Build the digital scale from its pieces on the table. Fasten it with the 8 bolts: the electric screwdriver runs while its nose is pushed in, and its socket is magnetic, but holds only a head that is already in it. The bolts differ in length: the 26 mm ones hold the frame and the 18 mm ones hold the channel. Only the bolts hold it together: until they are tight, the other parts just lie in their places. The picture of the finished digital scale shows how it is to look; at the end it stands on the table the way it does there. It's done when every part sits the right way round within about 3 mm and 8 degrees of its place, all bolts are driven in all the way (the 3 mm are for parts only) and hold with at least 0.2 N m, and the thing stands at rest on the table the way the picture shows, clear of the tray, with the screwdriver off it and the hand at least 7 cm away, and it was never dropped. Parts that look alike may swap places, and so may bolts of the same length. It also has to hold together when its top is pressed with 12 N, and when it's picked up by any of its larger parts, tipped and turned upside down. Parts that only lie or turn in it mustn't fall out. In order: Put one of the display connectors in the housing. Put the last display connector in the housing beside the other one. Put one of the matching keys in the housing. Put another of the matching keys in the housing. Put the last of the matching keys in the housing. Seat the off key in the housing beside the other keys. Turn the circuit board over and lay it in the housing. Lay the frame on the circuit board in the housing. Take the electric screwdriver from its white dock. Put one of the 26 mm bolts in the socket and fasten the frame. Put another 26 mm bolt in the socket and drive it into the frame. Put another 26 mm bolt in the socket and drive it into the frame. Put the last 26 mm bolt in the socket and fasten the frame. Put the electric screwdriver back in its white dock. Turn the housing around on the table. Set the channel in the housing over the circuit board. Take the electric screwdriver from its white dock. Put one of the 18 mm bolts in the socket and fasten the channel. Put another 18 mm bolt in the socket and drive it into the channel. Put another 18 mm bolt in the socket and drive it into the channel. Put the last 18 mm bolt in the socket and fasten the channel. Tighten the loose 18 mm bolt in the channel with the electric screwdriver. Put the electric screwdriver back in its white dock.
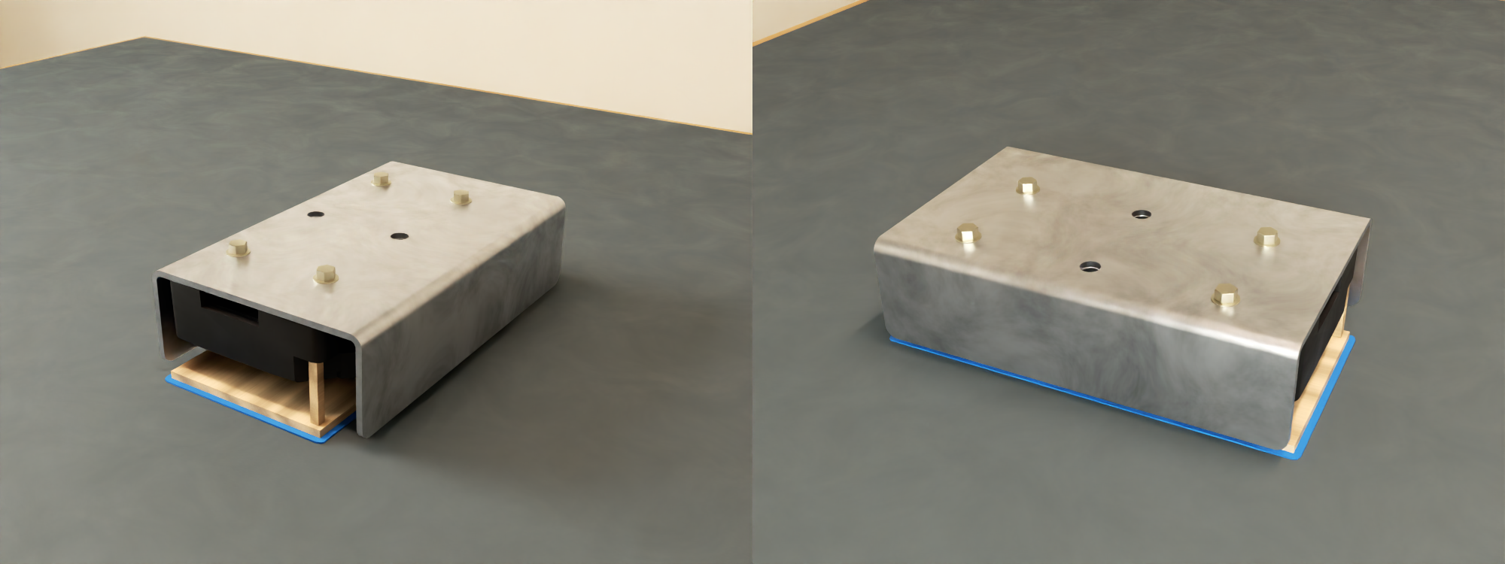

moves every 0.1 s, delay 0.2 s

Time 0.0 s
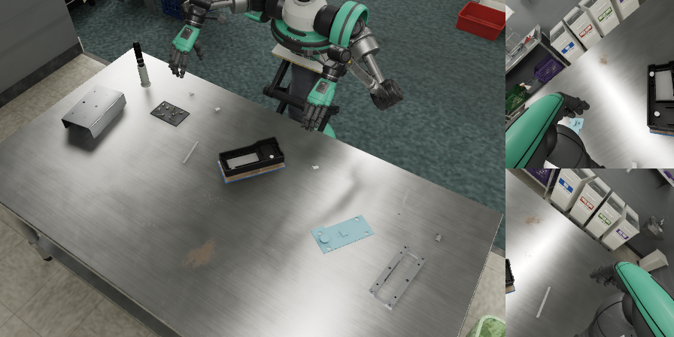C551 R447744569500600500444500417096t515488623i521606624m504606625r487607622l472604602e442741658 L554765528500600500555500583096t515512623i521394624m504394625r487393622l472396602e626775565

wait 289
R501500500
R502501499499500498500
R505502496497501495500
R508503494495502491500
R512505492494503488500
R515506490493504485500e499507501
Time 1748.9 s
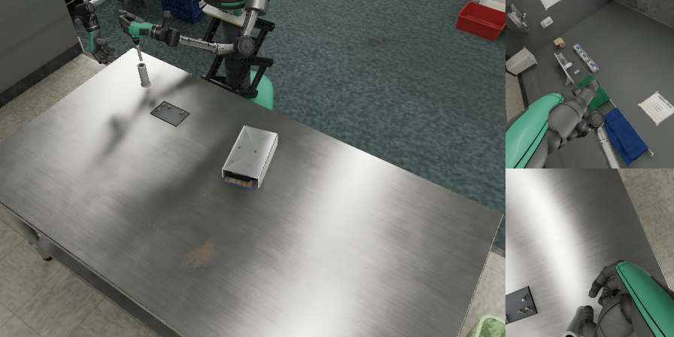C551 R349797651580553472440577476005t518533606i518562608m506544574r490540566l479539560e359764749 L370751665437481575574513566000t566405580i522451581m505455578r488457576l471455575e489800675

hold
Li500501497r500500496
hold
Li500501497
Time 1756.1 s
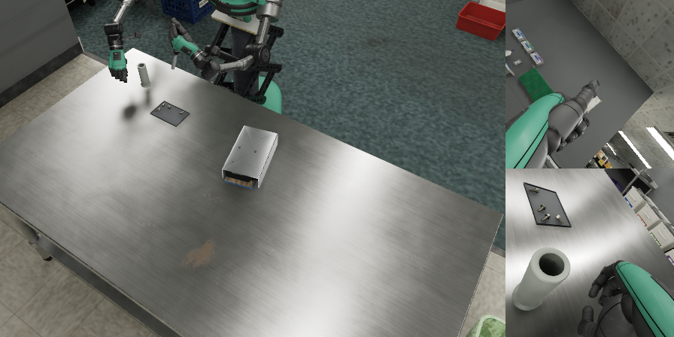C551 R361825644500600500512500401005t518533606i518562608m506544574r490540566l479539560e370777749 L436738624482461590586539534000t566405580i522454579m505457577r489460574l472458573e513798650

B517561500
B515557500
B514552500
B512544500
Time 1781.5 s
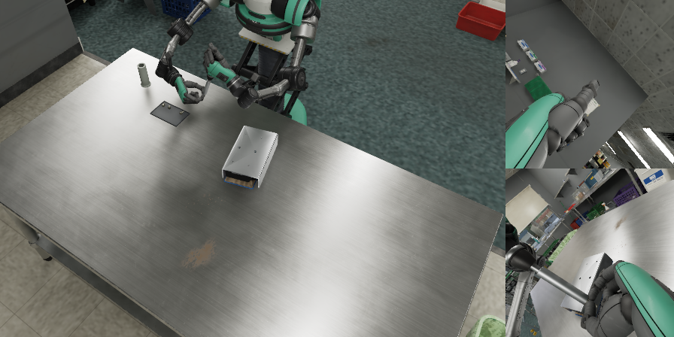C551 R456792584597520491488512401000t517540606i519555608m507546563r490543556l478541551e418794696 L468737589482462590585539534000t567405579i522454579m505457577r489461574l472458573e543798617

R481492502t500498500i500502500 Lm500500495
R479485501502501501500t500495500i500504500m500499502r500499501l500499501 Ll500500498
R485471497503501503500t500493501i499505500m500499505r500499502l501498503 Lr500500496
R497457492505501505500m500500506r500498506l501498505e491468488
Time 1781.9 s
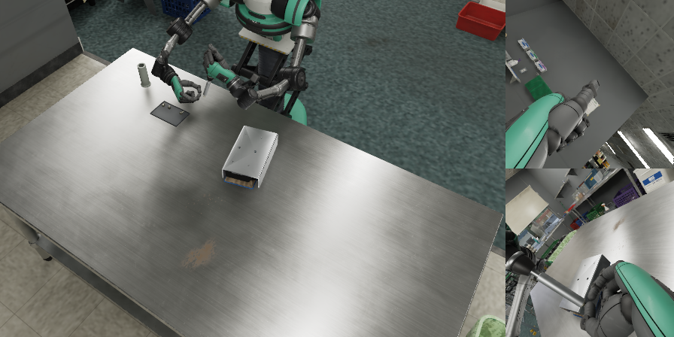C551 R450790585597521491488512401000t517538606i519558608m507546563r490543556l478541551e417791696 L468738589482461590586539534000t567405579i522454579m505457576r489461574l472459573e543798617

R515460486506502506500m500500506r500499504 L504494501499497498500l500500498
R531476482507504507500m500500505r500499506 L509487502498492496500r500499495
R538495482507504507500m500499505r500499505l500500502 L516483500497486493500
R535509485505504506500m500500502r500499503 L522483496497481489500l500500498
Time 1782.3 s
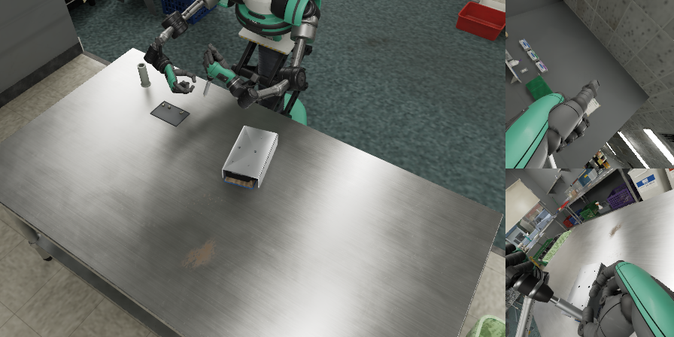C551 R451775580595528490484519403007t517532607i518562608m507545570r490541561l479539556e415779690 L469736589478462590585537537000t567405579i522455579m505458576r489461573l472459573e546799617

R532520488504504504500m500500502r500500502l500500502 L528493487497479488500i500501496
R530524489503503503500m500500501e509503493 L532506478497480489500
R528526490502503502500l501500502 L533516472497483491500
R527527491502503502500 L531521471497486493500r500500496l500500498
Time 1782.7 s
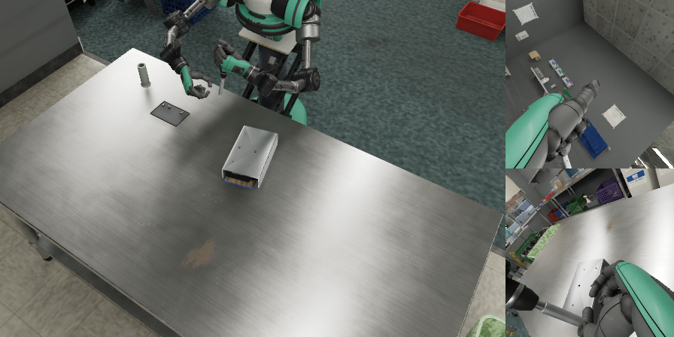C551 R466780574592537487477524406007t517531607i518563608m507544574r490540566l478539558e420778685 L478733584448471581577526559000t567405579i522455578m505458576r489461573l472459573e566800617

R526528492502502502500 L528525472498489494500
R525527492502502502500 L527527471498491494500e522499505
R524526492502503502500 L526528472498491495500m500500496
R523524493501503502500 L525529475498492496500r500499495l500500498
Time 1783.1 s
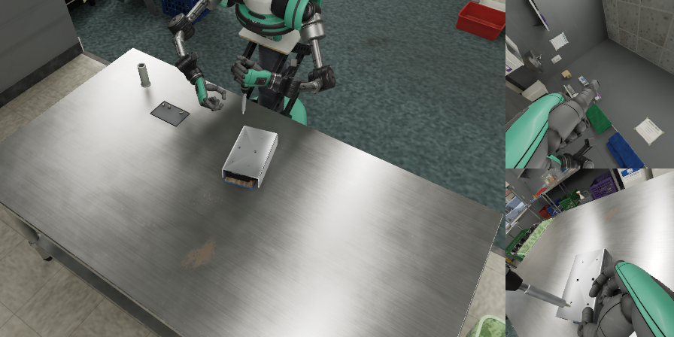C551 R478793570591540486474527407007t517531607i518563608m507544574r490540566l479539559e425782682 L491743571430479569566520573000t567405580i522455578m505458576r489462573l472459572e578801620

R519519494501502502500 L518527484498495497500
R513514496 L508523493499498498500m500500495
R507508498500501501500 L501515499l500500498
hold
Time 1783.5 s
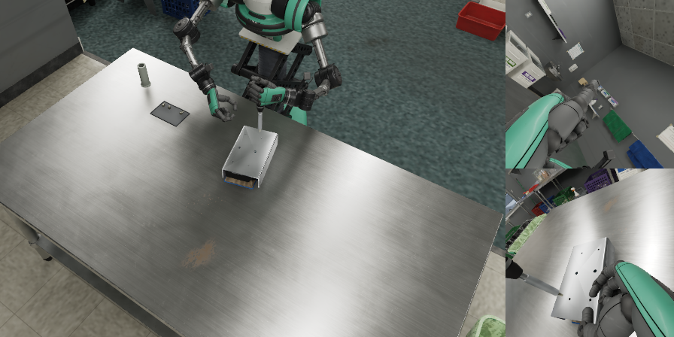C551 R487802567589543484470528409007t517531607i518563608m507544574r490540566l479539559e430784679 L500756561423485562559518579000t567405580i522455578m505458575r489462573l472460572e582803623

L500500501499500499500
hold
Ll500500498
hold
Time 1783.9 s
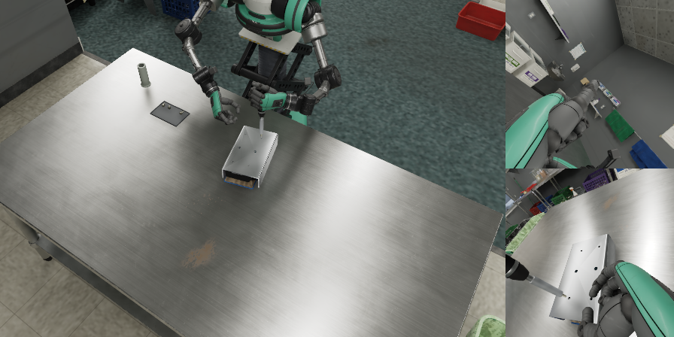C551 R488804566589543483469528409007t517531607i518563608m507544574r490540566l479539559e431784679 L500759561423485561559517579000t567405580i522456578m505459575r489462572l472460572e582803623

hold
L500498501r500499496
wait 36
L501499500500500500500
L505499498502500502500
L508500495503500505500
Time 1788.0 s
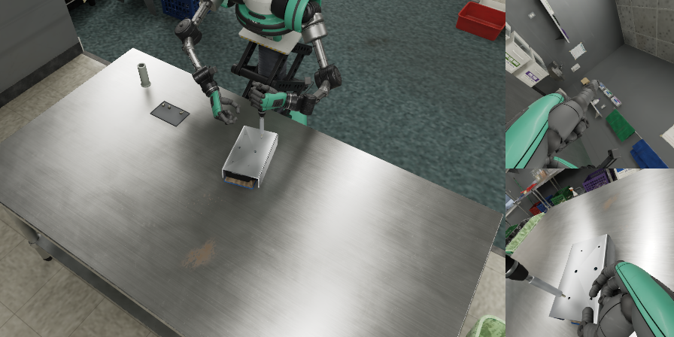C551 R488804566589543483469528409007t517531607i518563608m507544574r490540566l479539559e431784679 L500759561423485561559517579000t567405580i522456578m505459575r489462572l472460572e582803623

L510500494503500506500
L509500495503500506500
L507502497502500504500
L503503499501500502500
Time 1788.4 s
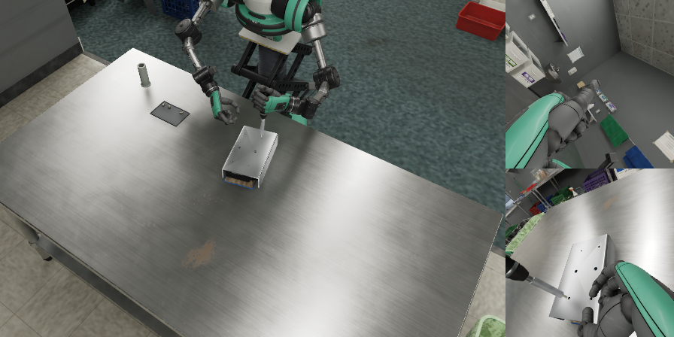C551 R488804566589543483469528409007t517531607i518563608m507544574r490540566l479539559e431784679 L504759559424475560557518580000t567405580i522456578m505459575r489462572l472460572e580805624

L501503500
hold
L500500501
L500500501
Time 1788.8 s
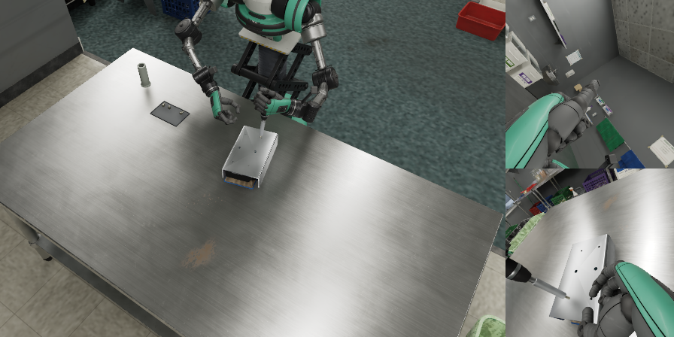C551 R488804566589543483469528409007t517531607i518563608m507544574r490540566l479539559e431784679 L505761558425473560557518580000t567405580i522456578m505459575r489462572l472460572e579806625

L501500500
L502499499
L503499499
L503499499
L502499499
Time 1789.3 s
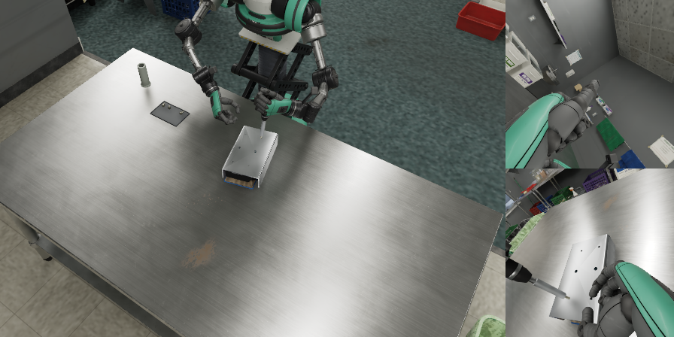C551 R488804566589543483469528409007t517531607i518563608m507544574r490540566l479539559e431784679 L506761558425473560557518580000t567405580i522456578m505459575r489462572l472460572e580806625

hold
L500499501499500498500
L499500502498500497500
L497501504497500496500
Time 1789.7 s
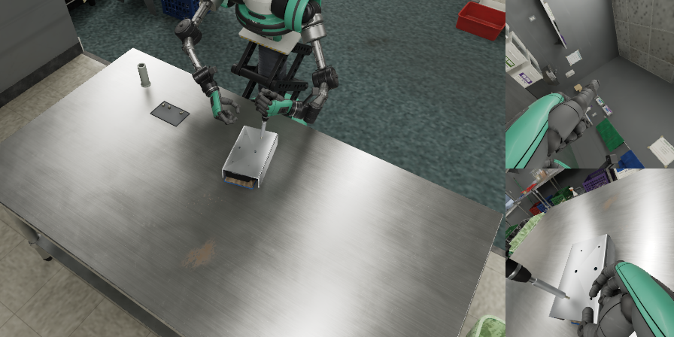C551 R488804566589543483469528409007t517531607i518563608m507544574r490540566l479539559e431784679 L506761557425473560557518580000t567405580i522456578m505459575r489462572l473460572e580806625

L495501505496500496500
L493501506496500495500e506496500
L491501507496500495500i500501497
L491501508496500495500
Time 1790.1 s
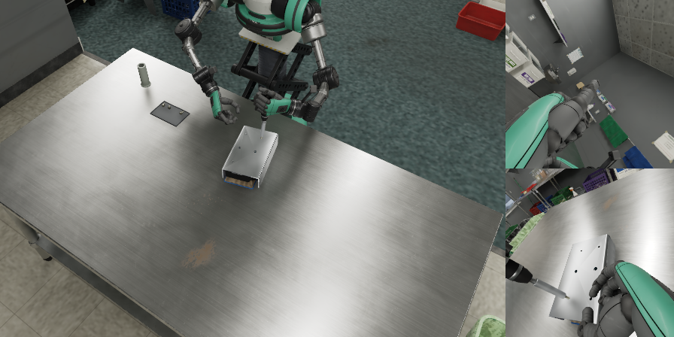C551 R488804566589543483469528409007t517531607i518563608m507544574r490540566l479539559e431784679 L504762559424479561558518579000t567405580i522456578m505459575r489462572l473460572e581805625

L492501507497500496500
L495500504i500501496
Ll500500498
L500498501499500499500
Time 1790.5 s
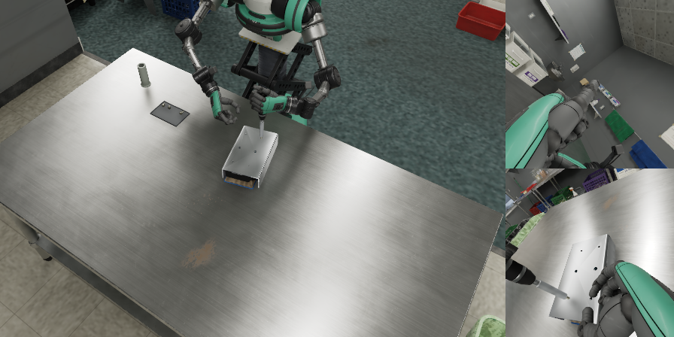C551 R488804566589543483469528409007t517531607i518563608m507544574r490540566l479539559e431784679 L500763562423484562559518579000t567405580i521456577m505459575r489462572l473460572e581805625

hold
hold
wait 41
L500502500
L500505500
